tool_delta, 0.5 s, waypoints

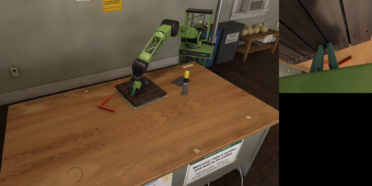R -65 832 1211, -27 96 -4, 31 4 -95, 13. Base. Camera 876, 0 56 83, 100 1 0

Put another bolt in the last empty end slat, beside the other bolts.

R474495406500500500500 B500500500
